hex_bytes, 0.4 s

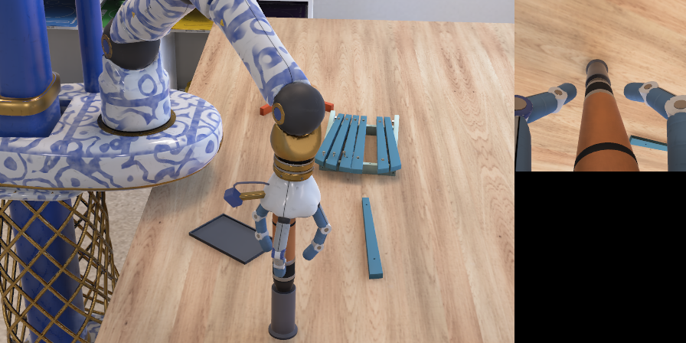R 43 754 1105, -6 100 3, 25 -1 97, 58, tips 0 -37 147, 32 18 147, -32 18 146. Base. Camera 903, 0 48 88, 100 0 0

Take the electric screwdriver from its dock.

800806835800800800970800800800800800800800800800800800800
